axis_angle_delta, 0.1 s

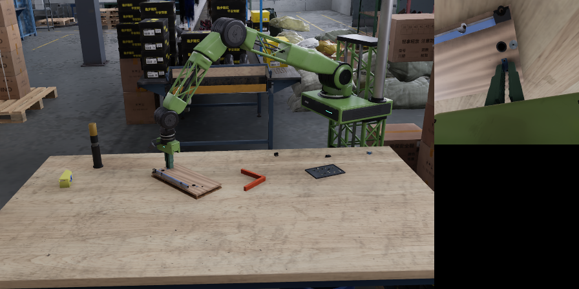R 1012 112 20, 1 0 -100, 36 -93 0, 9. Base. Camera 1462 1892 845, -33 -87 -37, -93 37 -3

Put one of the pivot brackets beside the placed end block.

position: 0.0 0.0 0.0; gripper: 2.4
